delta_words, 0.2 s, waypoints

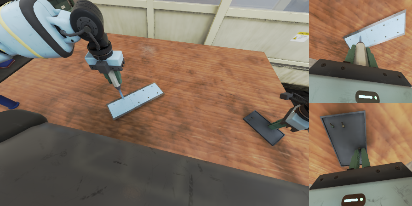R 555 464 162, 0 100 0, 80 0 60, 8. L -167 322 311, 0 100 0, 100 0 -6, 30. Base. Camera 1244, 0 85 53, 100 0 0

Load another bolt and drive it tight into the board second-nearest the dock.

R down 4 tipaway 0 open 1 L up 1 tipaway 0 close 15 B500500500
